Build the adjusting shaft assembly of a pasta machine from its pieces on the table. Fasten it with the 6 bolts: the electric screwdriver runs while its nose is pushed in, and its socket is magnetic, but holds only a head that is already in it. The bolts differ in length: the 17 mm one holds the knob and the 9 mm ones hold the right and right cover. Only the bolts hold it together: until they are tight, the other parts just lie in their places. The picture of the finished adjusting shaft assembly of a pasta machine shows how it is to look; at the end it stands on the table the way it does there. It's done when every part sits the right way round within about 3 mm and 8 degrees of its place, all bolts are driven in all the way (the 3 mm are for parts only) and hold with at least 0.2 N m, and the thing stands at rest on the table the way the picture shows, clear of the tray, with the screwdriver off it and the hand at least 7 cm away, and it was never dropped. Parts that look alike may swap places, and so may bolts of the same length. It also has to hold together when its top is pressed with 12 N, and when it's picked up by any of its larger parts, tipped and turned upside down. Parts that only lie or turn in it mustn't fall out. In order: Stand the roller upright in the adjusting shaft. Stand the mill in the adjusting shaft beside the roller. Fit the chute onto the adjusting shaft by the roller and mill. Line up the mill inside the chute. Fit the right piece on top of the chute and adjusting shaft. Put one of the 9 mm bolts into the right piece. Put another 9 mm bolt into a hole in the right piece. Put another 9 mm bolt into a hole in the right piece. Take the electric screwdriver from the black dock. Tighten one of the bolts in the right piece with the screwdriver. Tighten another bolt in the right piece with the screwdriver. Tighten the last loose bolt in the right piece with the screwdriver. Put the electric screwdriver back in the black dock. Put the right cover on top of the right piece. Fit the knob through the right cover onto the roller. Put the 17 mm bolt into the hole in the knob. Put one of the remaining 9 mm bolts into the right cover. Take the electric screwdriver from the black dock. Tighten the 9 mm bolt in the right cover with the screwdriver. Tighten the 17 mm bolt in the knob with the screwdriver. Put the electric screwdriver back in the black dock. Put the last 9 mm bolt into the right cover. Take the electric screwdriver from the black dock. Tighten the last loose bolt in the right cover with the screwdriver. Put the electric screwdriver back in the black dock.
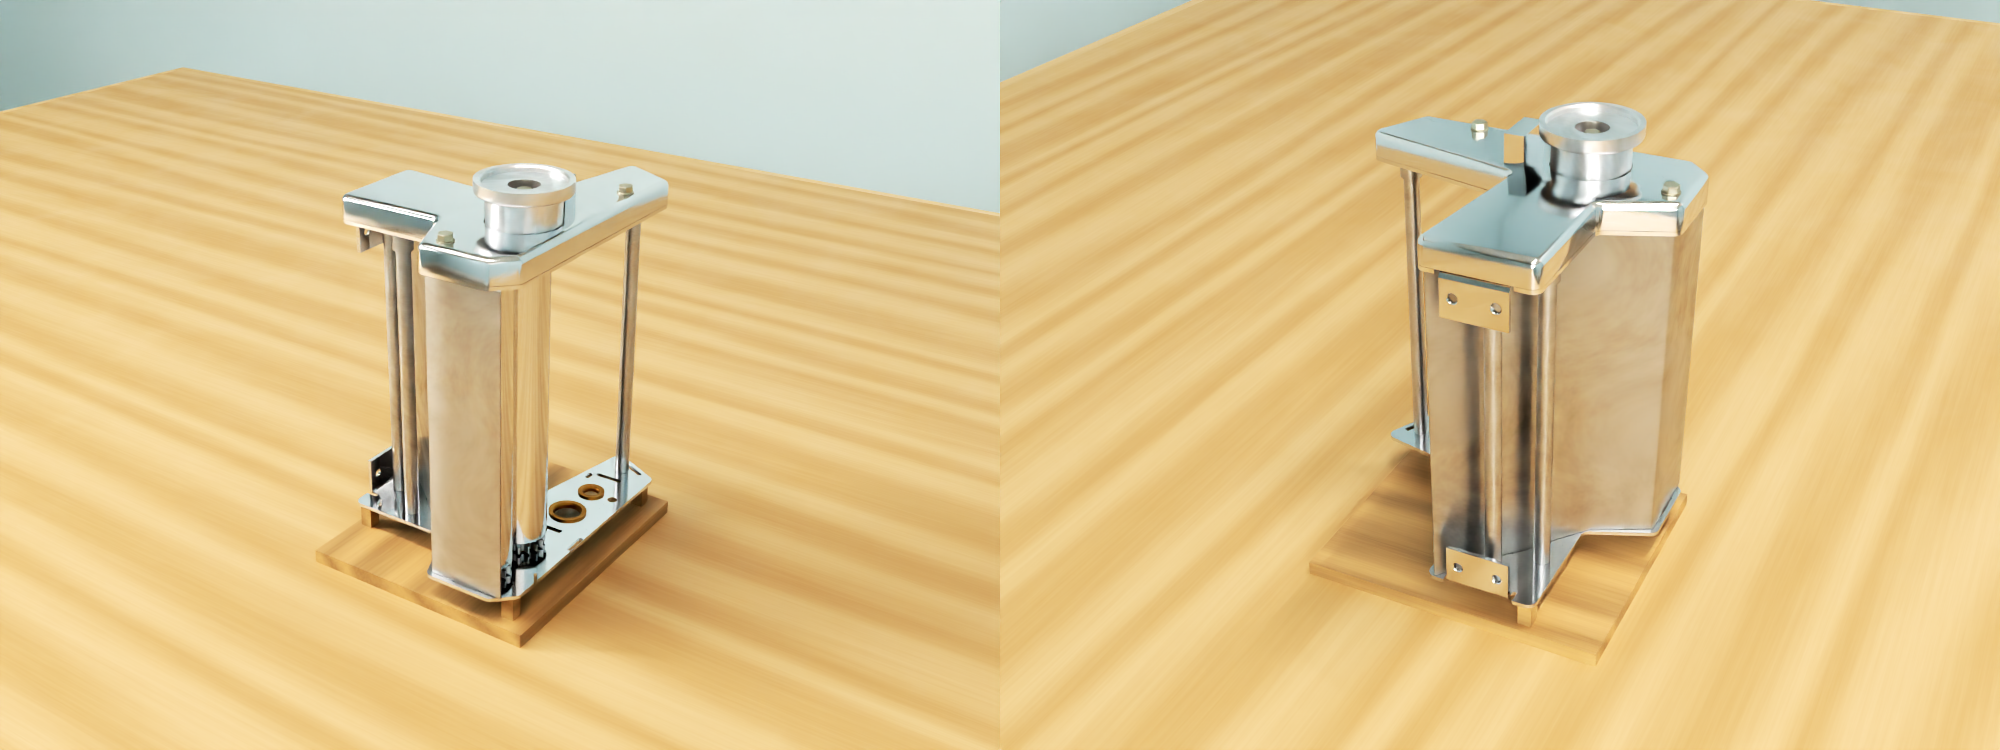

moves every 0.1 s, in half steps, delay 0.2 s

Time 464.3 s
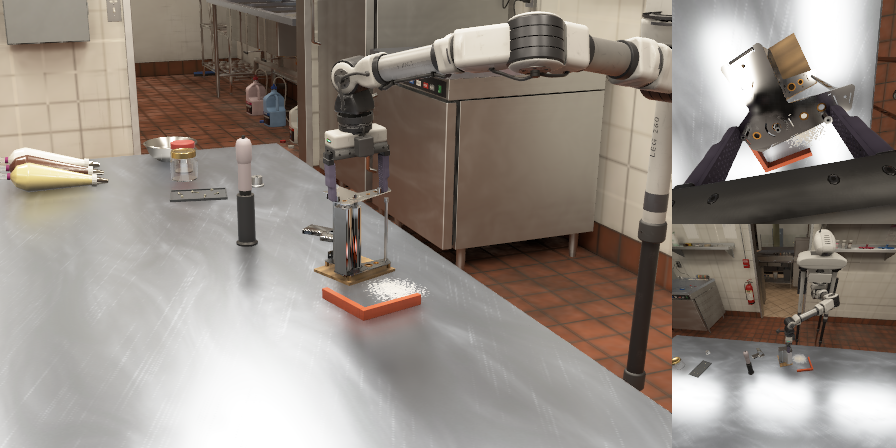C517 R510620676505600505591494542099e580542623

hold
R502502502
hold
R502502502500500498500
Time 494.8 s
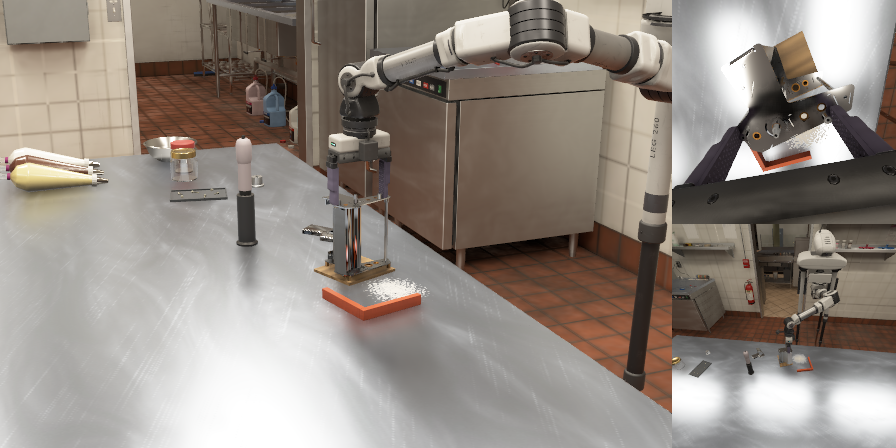C517 R510623676499600501588500547099e580537625

hold
hold
hold
hold
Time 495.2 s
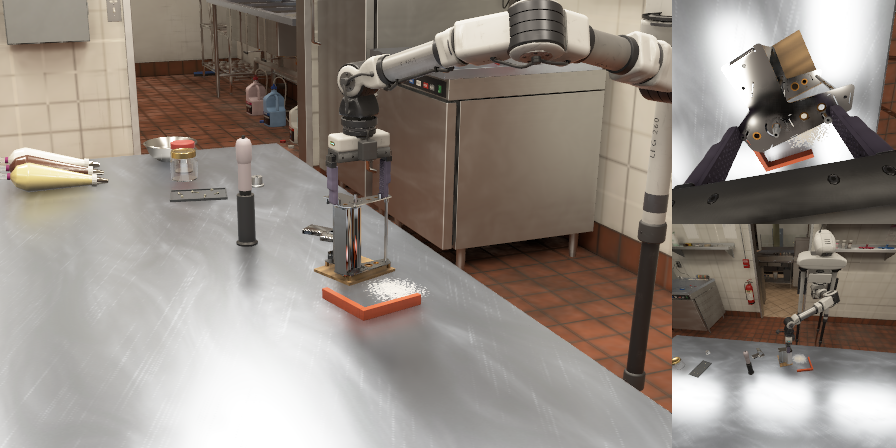C517 R510622676500600501590500543099e580537625

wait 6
R500500500
R500502500
R502504500
R502506500
R502506500
R500500500
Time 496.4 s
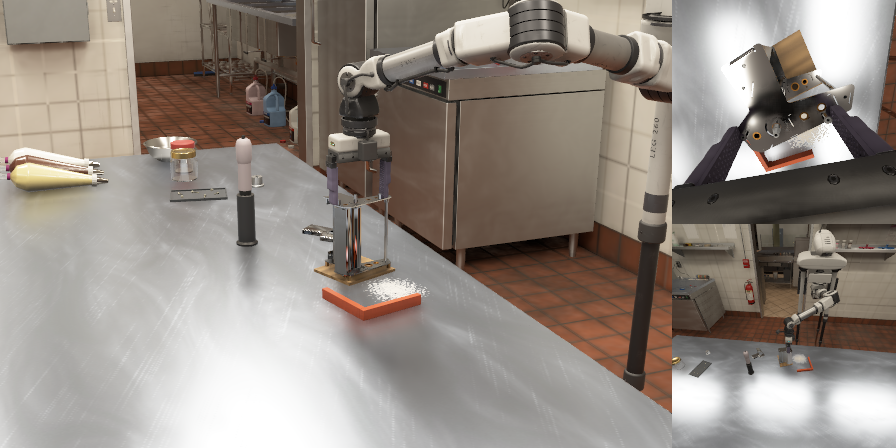C517 R510623676500600501590500543099e580537625

hold
hold
hold
hold
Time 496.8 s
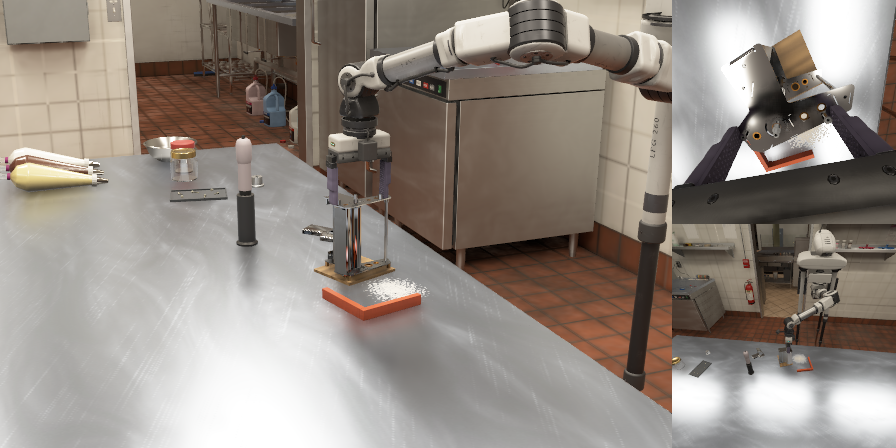C517 R510623676500600501590500543099e580537625

hold
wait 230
R502500500500504500500
R502498498500510500500
R502498498500510498500
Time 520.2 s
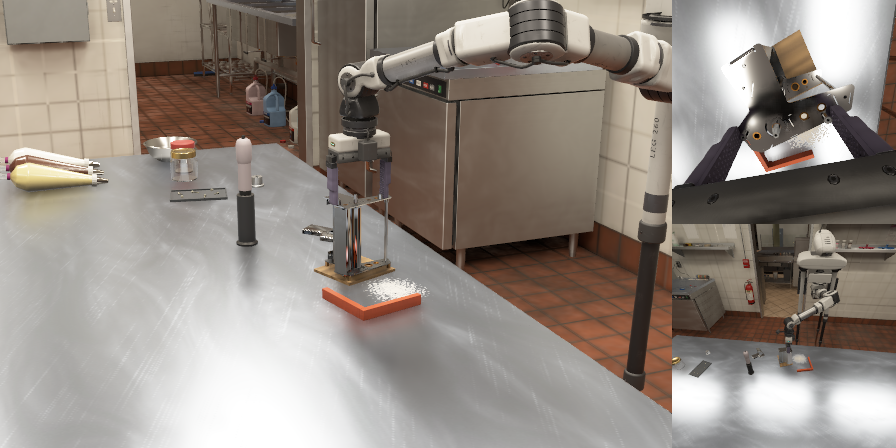C517 R510623676500600501590500543099e580537625

R500498500
R500498500
hold
hold
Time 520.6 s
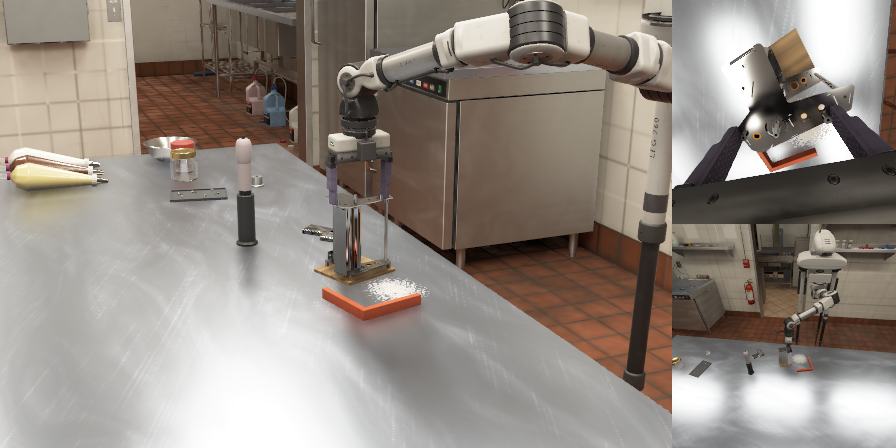C517 R510623676500600501592499538099e580538624

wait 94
R500502500
hold
R500504498
R502506498
R500500500
hold
hold
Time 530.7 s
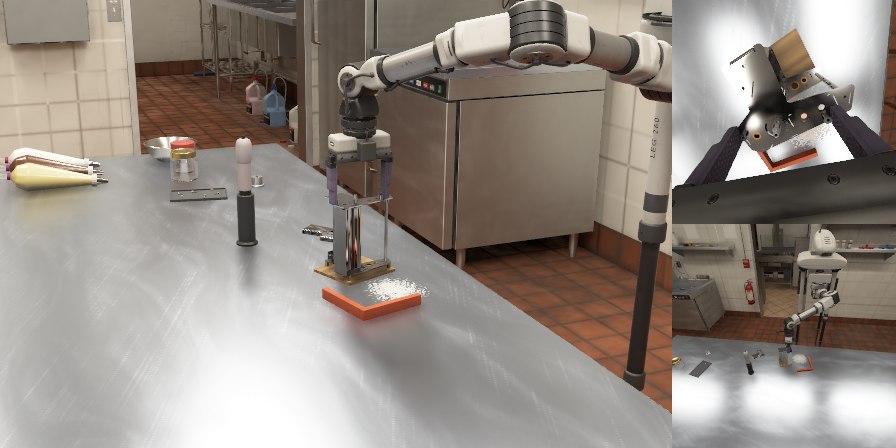C517 R510623676500600501592500538099e580538624

hold
hold
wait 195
R500498500500494500500
R500496500500488502500
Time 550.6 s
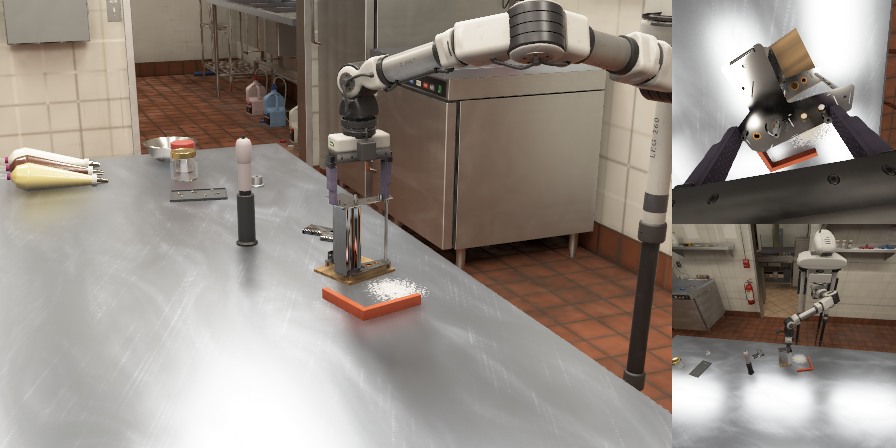C517 R510623676500600501592500538099e580538625

R500496500500490502500
hold
hold
hold
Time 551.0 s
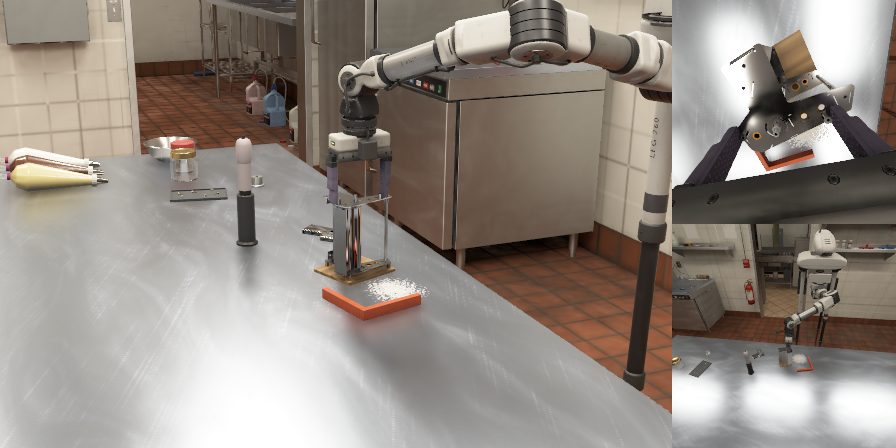C517 R510622676499600501590500544099e580537624

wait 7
R500498500
R500496500
R500494500
R500494500
R500494500
R500494500
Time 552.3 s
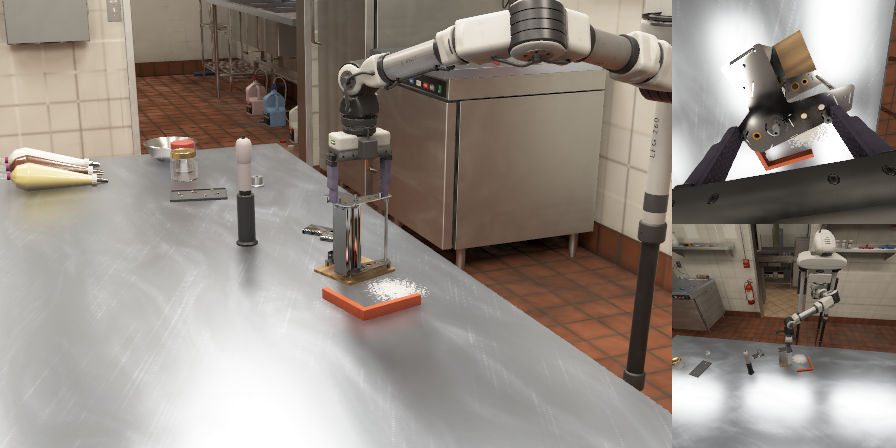C517 R510622676499600501590500544099e580537625

R500494500
R500494500
hold
R500496500
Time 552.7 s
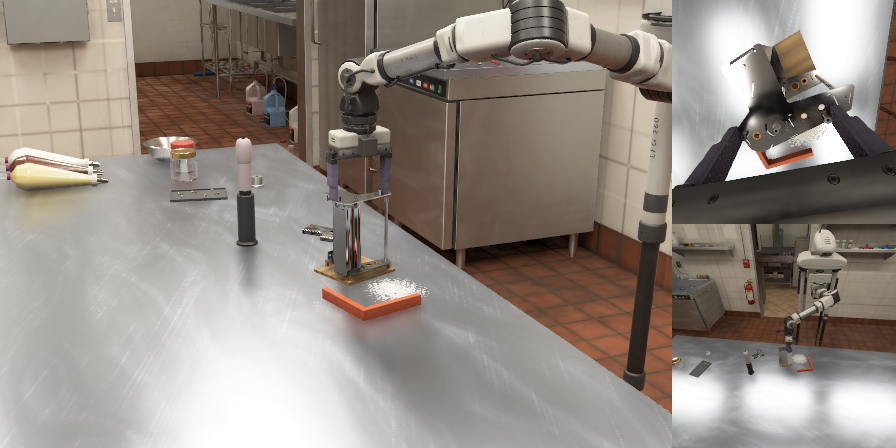C517 R510621676499600501590500544099e580536625

R500494500
R500494502
R500496502
hold
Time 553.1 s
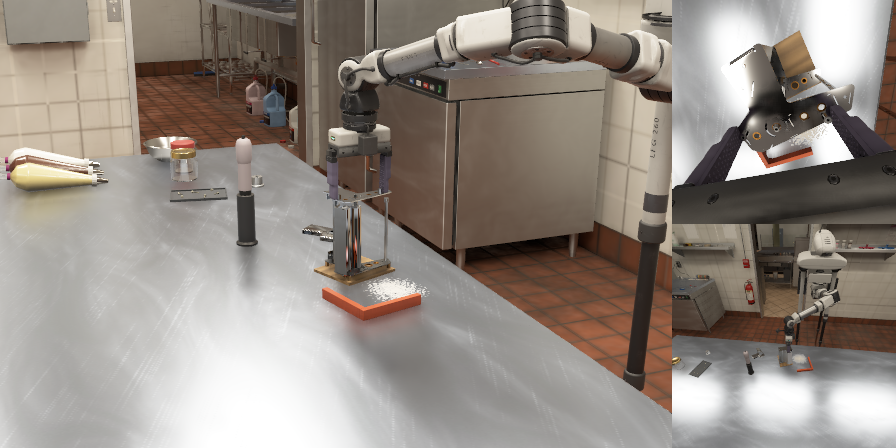C517 R510620676499600501590500544099e581536625

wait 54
R500496500
R500490500
R498484500
R498480502500502498500
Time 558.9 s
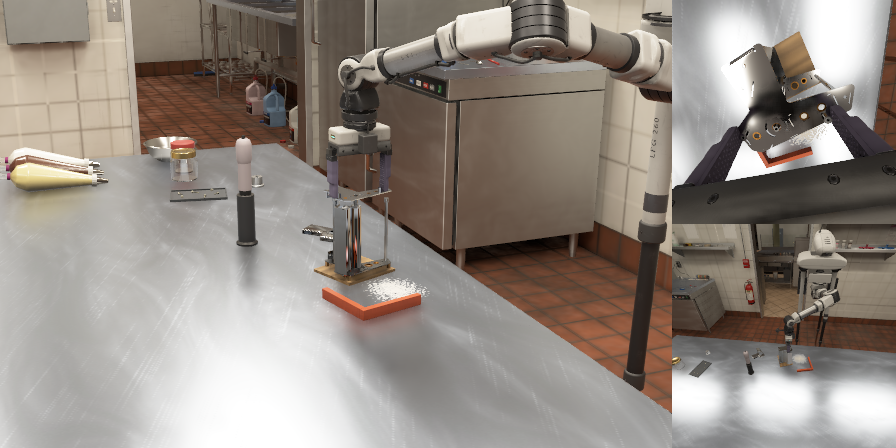C517 R510619676499600501590500544099e581535625

R494478508502504498500
R489482516
R483490521500502500500
R481496523
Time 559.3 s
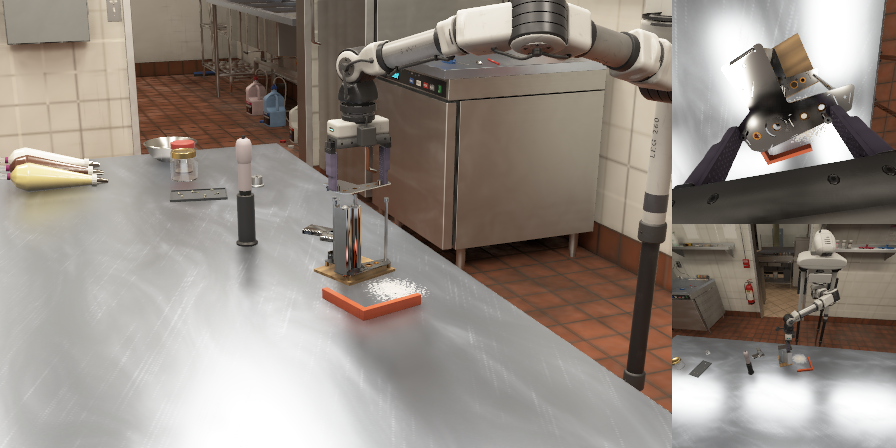C517 R509615677500600501590499543099e581534625

R485500519
R492500510
hold
hold
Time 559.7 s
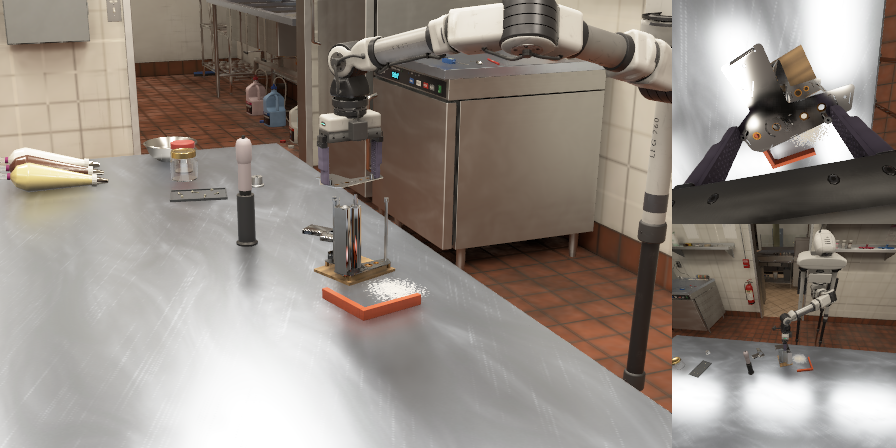C517 R506614681501600501591499542099e578535630

hold
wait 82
R500494496
R506482488
R513470474
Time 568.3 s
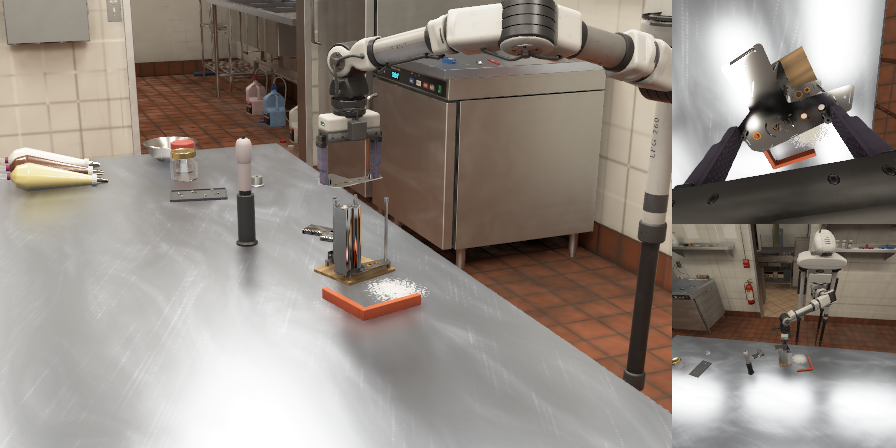C517 R505614681500600501591499542099e577535630

R526470451502500500500
R538476429502500502500
R543486417502500502500
R545494412e560492428
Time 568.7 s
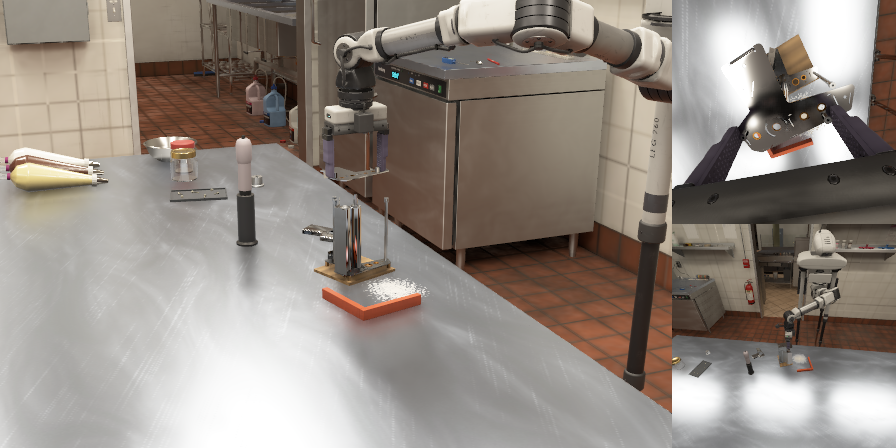C517 R509609673500600502591499542099e582532625

R545496412502500500500e561514422
R547498412504500502500
R547500410
R547500408502500502500
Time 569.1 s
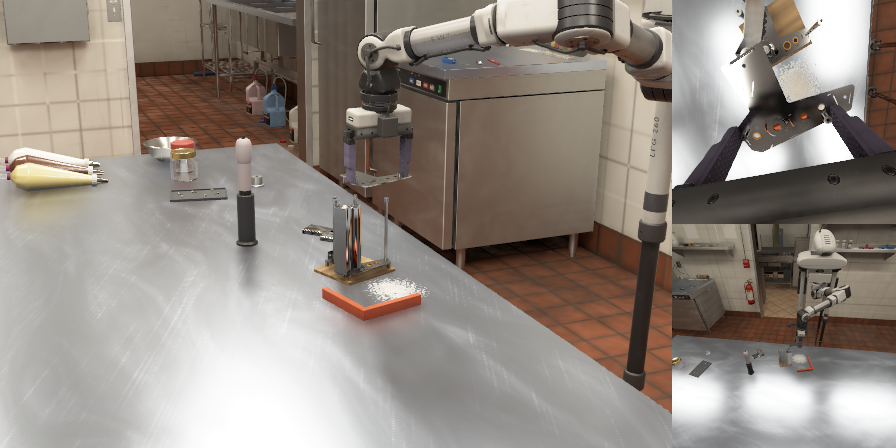C517 R519607655498600503591500542099e594530610

R547500406504500502500
R547502406504500502500e578514447
R549502408504500502500e578534445
R549502412502500502500
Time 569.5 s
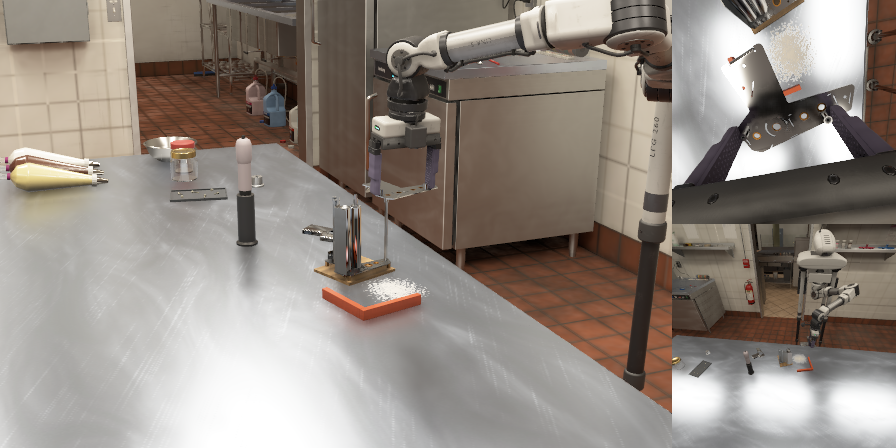C517 R529607635496600506591501542099e610529597

R549502412502500502500e577518465
R545510412502500504500
R541530417504500504500
R536550425
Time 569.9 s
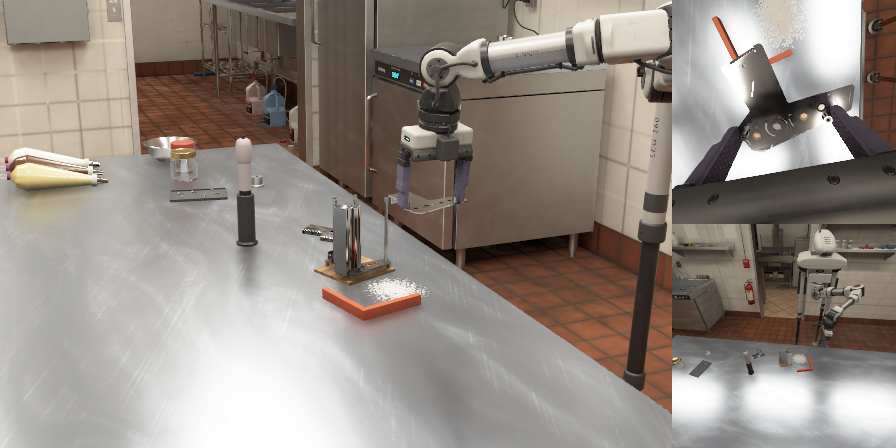C517 R540608615494600508591502542099e627534587

R528570439502498502500
R522584451502498502500
R517594463502500502500
R513596470502500502500
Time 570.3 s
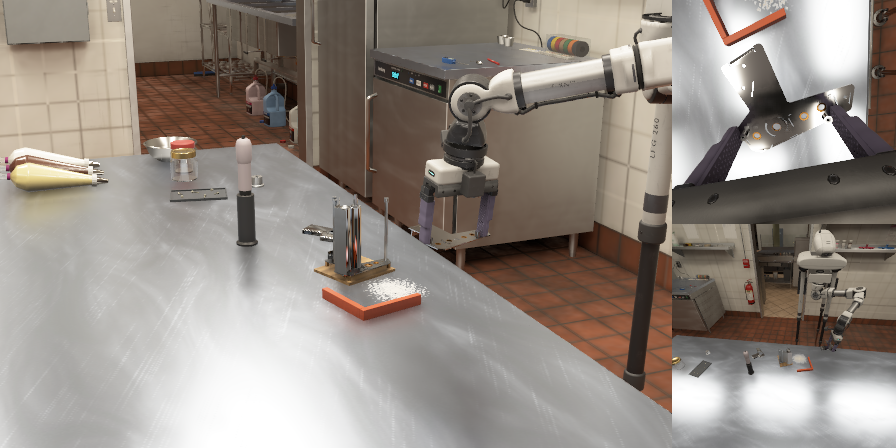C517 R547620601492599510591503542099e639541583

R511596474502500502500
R513596476502500502500
R513590478
R511578482500500502500
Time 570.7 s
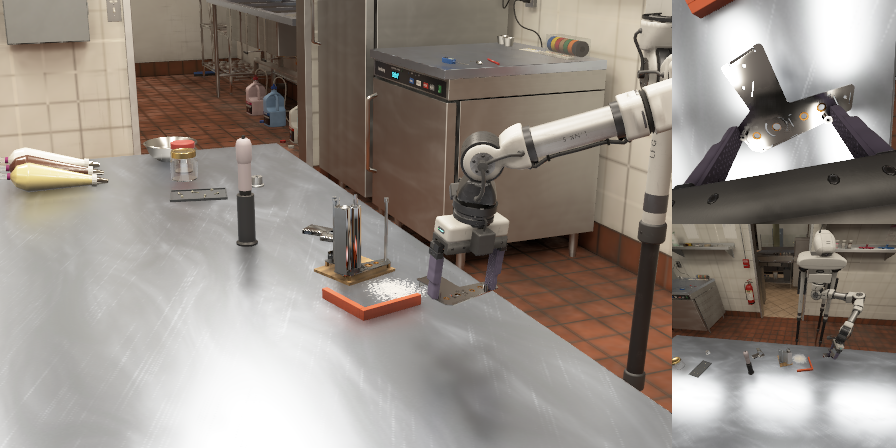C517 R550641594491599512591503542099e641553580

R506558490
R502538496
R500518500
hold
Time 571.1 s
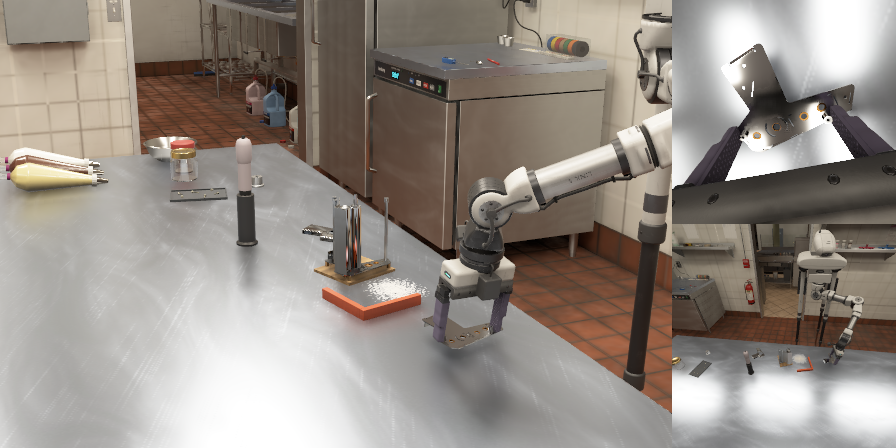C517 R552657591490599513591503542099e641563580

hold
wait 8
R500500500
R500502500
R500504500
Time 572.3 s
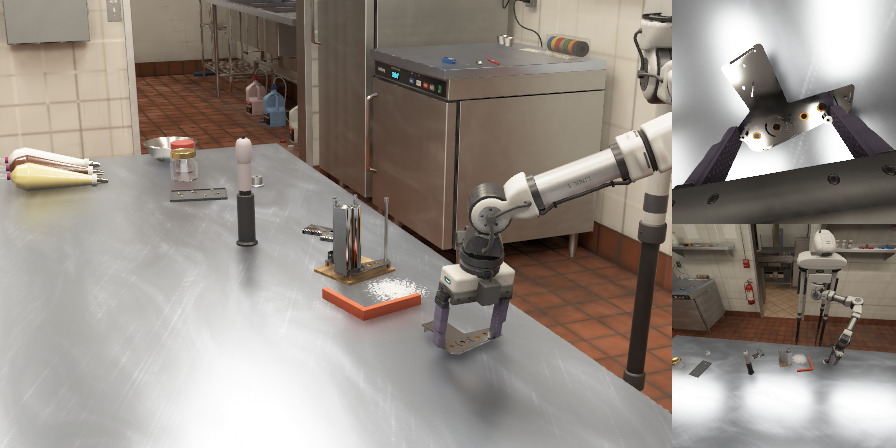C517 R552658591490599513591504542099e641564580

R500506500
R500506500
R500506502
R500506502
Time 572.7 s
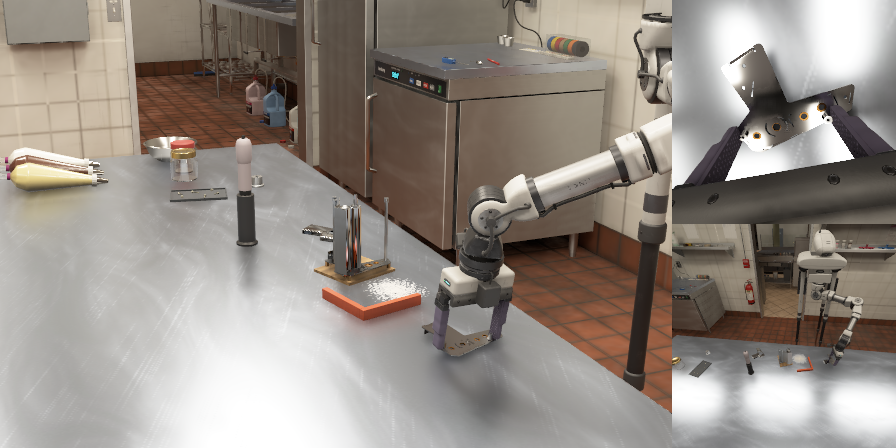C517 R552659591490599513591504542099e640565580

R500506502
R500506500
R500506500
R500506500
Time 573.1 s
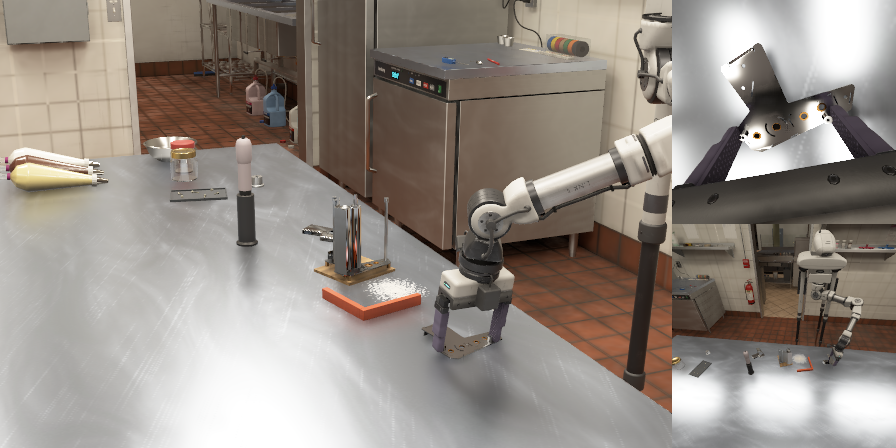C517 R552660591490599513591504542099e640565580

R500500500
hold
hold
hold
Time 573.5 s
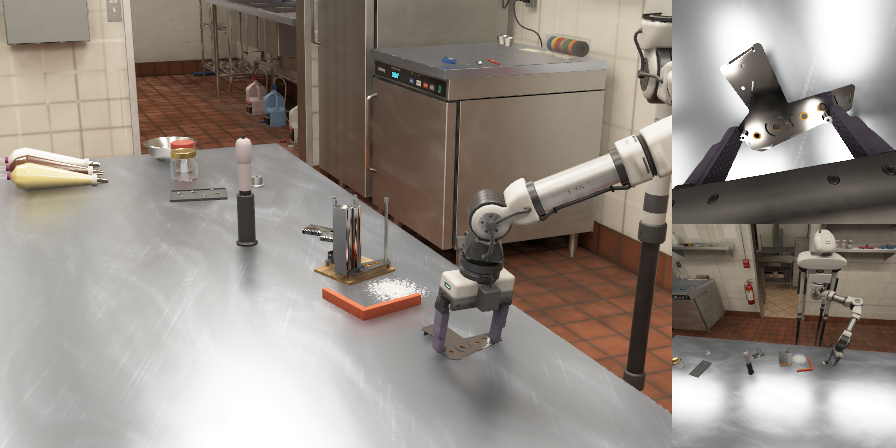C517 R552660591490599513591504542099e640565580

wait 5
R500500500500500500514
hold
hold
hold
hold
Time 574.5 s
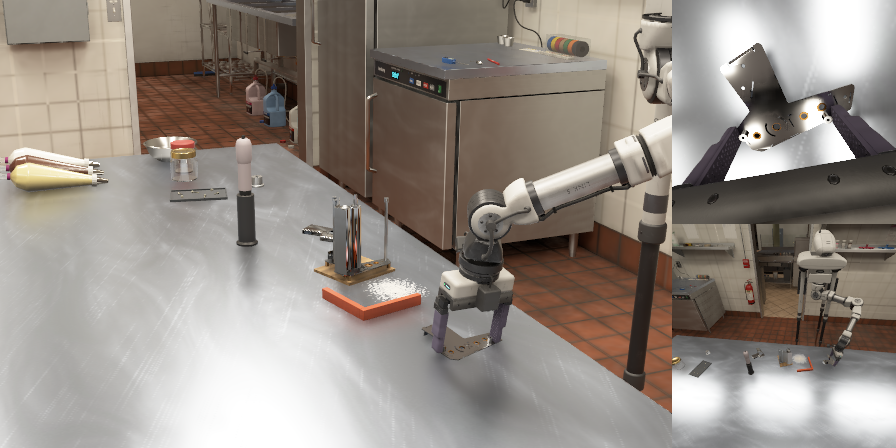C517 R552660591490599513591504542108e640565580

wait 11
R500496500
R500480500
R496464506500500500496
R487454526500504500500
R476450547498510500487
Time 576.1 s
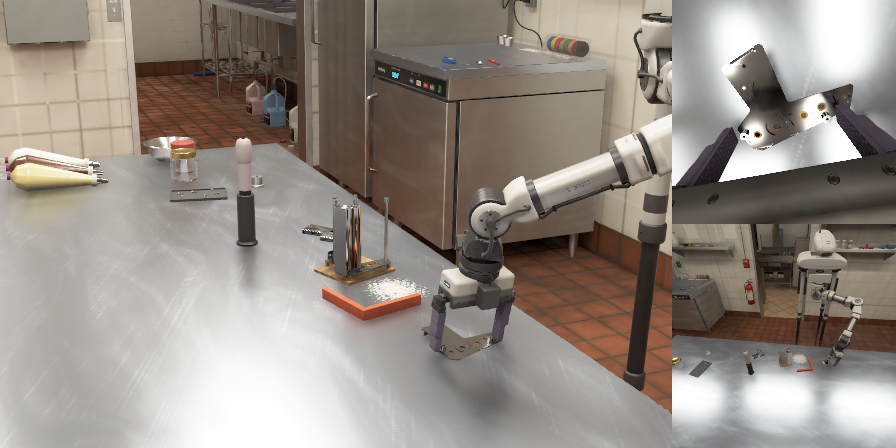C517 R552659591490599513591504542110e640564580

R466452565498516498500
R460456573496518498481
R457460577496520500500
R457460577496524500488
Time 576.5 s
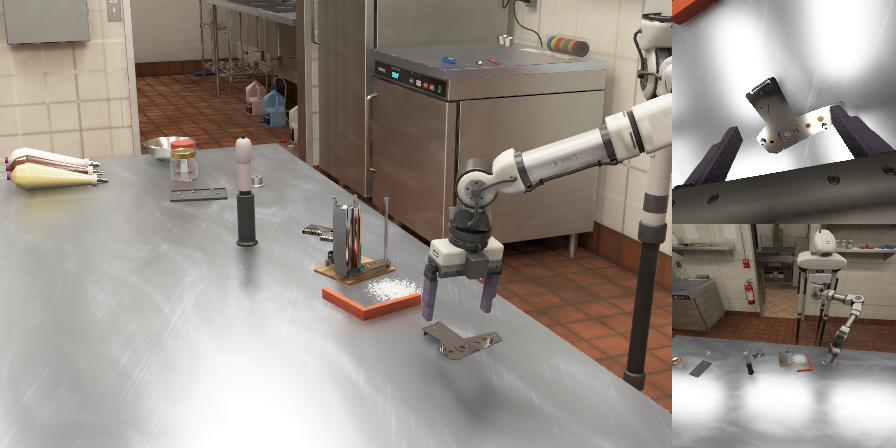C517 R547648600491599512593504536097e636558581

R457460579496526498500
R457458583496526498487
R459460583496526498500
R459460581494528498488
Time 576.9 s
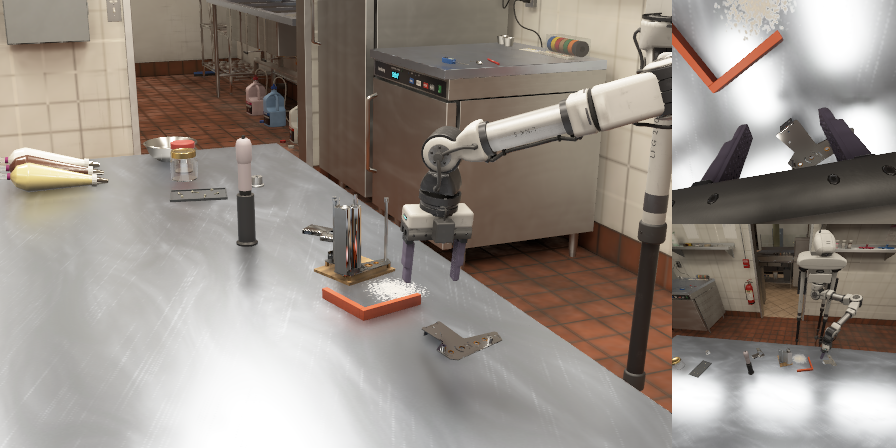C517 R538640617494599510598504519075e623553585

R459460579494528498500
R459460579496528500488
R461460577496528500500
R459458577494528498489
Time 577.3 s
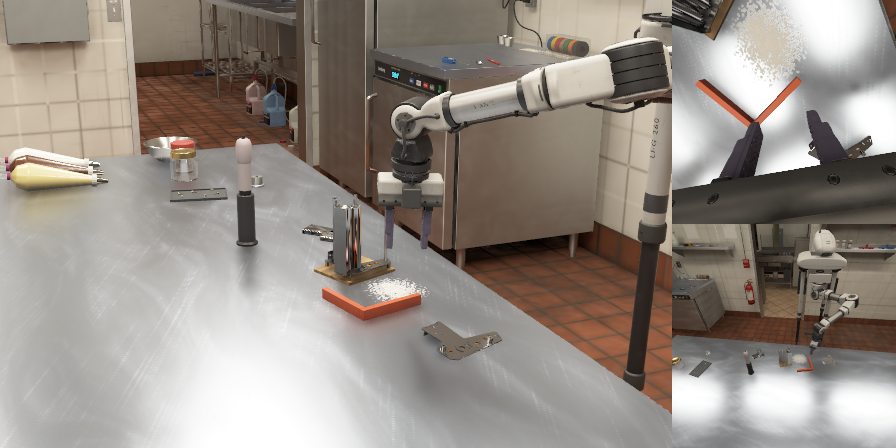C517 R529631635497600507600503499050e609548592

R459458579494526498500
R461460581496524498491
R461460581496522500500
R461462581496520500494
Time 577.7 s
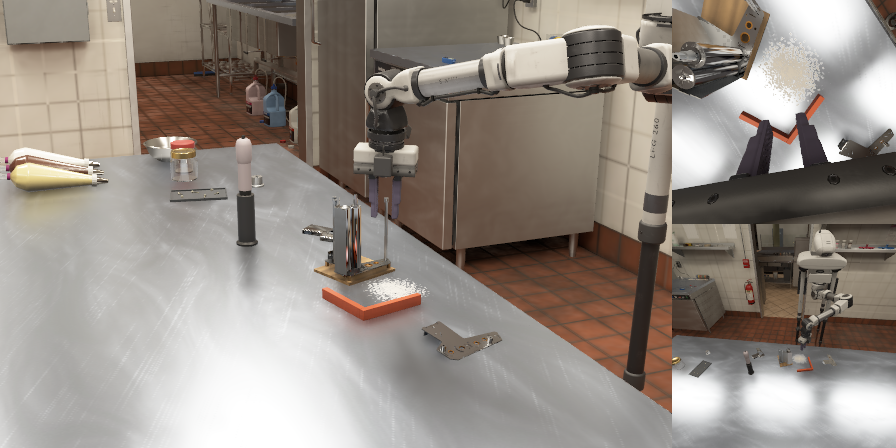C517 R520622652499600503598502478027e596545603

R462466575498516500500
R468476563498510500500
R477496541498506500500
R489512520
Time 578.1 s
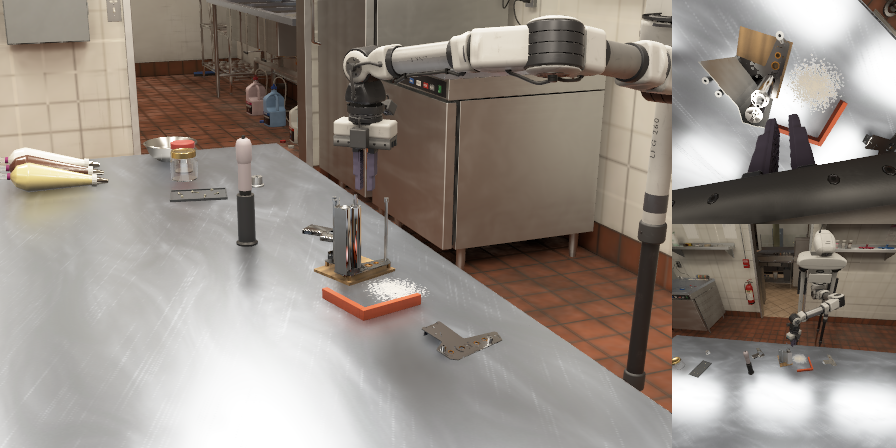C517 R512614669500600501593500464012e584542616

R496512506
hold
R500500500
hold
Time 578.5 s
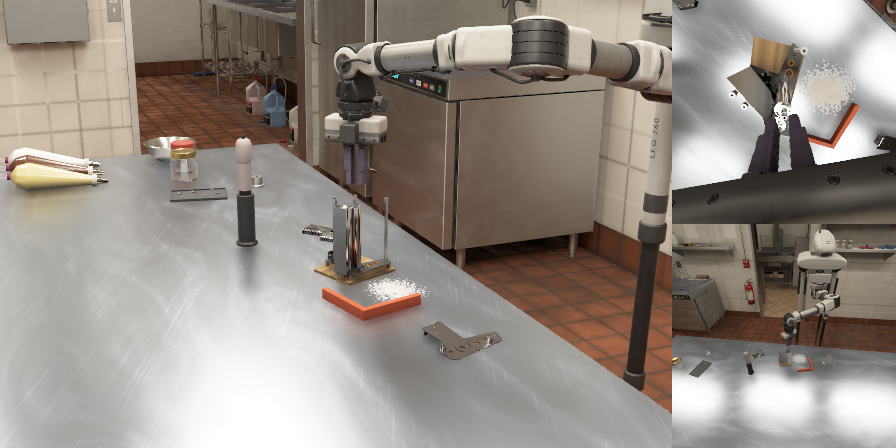C517 R508614675500600500592500461012e580543621

hold
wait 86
R496502498500504500500
R490508492500510500500
R484514489500516500500
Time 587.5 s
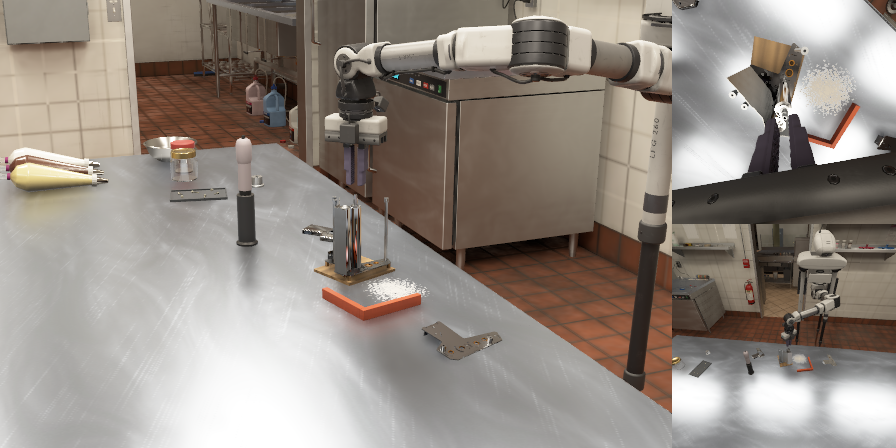C517 R508614675500600500592500461012e580543621

R480518489500516500500
R482522491500514500500
R488526492500510500500
R494528496500506500500
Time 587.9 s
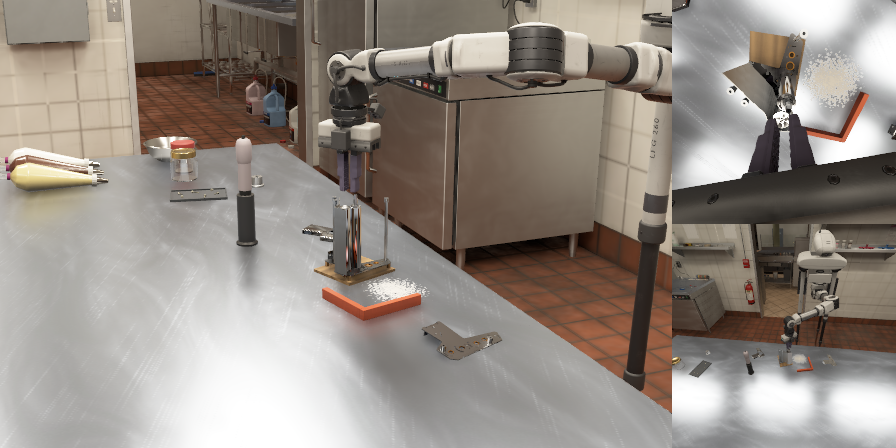C517 R505617672500600500588500452012e579546622

R498526500
R498518500
hold
R500502500
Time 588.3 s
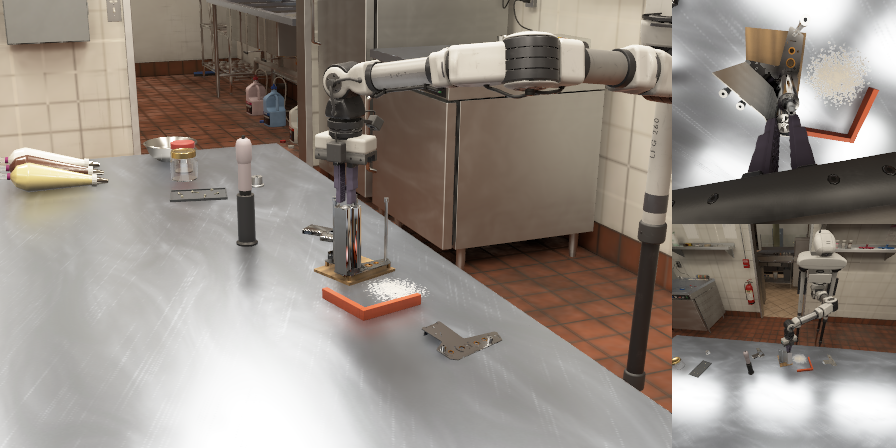C517 R504623672501600500586500448012e578549623

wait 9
R500502500
R498504500
R498506500
hold
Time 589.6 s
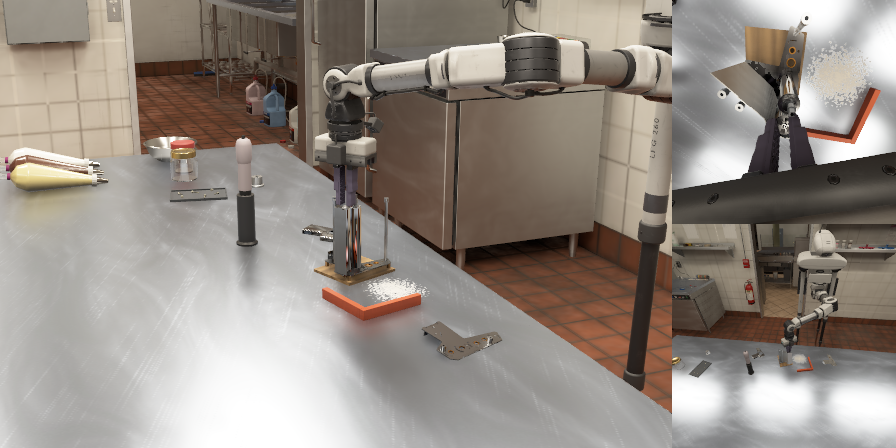C517 R503624672500600500586500448012e578550623

R500502500
R500504500
R500506500
R500500500
hold
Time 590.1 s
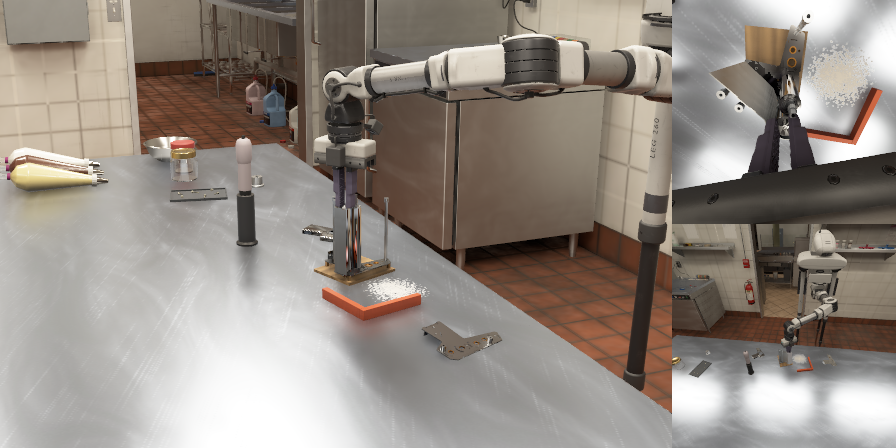C517 R503625672500600500586500448012e578550623

hold
hold
hold
hold
hold
hold
hold
hold
R500502500
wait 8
R500502500500500500488
hold
hold
